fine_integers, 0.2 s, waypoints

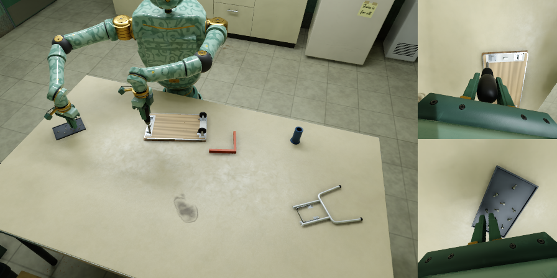R 509 -477 793, 0 -1 -100, -34 -94 0, 8. L 546 -76 929, 0 -1 -100, -97 26 0, 34. Base. Camera 1477 246 1854, -65 -2 -76, -4 100 1
50885,-47661,79273,30895,-5411,9,762,54574,-7593,92880,19077,-24921,84,3414,0,0,0

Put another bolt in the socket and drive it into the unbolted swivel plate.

50940,-47681,78401,30848,-5680,-3,881,54536,-7621,92216,19081,-24922,78,2424,0,0,0
